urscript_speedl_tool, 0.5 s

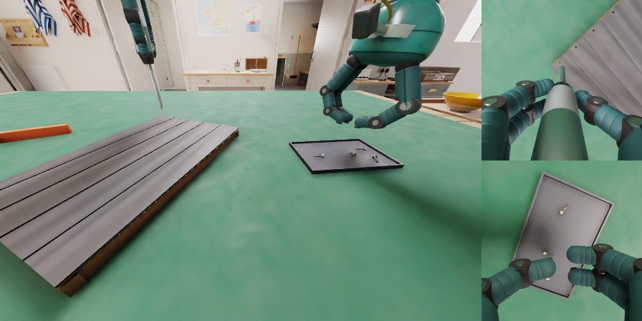R 178 94 252, -15 99 -6, -52 -3 85, 10, tips 0 -14 129, 12 13 131, -12 13 131. L -194 -15 395, 1 100 0, 36 0 -93, 19, tips 0 20 145, 12 -15 147, -12 -16 146. Base. Camera 146, 0 54 84, 100 0 0

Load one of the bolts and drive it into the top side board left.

speedl(in_tool([-0.033, -0.022, 0.059, 0.01, -0.25, -0.47]), a=5) # right
rq_move(235) # right
set_thumb([0.000, 0.000, 0.000]) # right
set_index([0.000, 0.000, 0.000]) # right
set_middle([0.000, 0.000, 0.000]) # right
speedl(in_tool([-0.002, 0.000, 0.014, 0.01, 0.00, 0.00]), a=5) # left
rq_move(246) # left
set_thumb([0.000, 0.000, 0.000]) # left
set_index([0.000, 0.000, 0.000]) # left
set_middle([0.000, 0.000, 0.000]) # left
set_base([0.000, 0.000, 0.000])
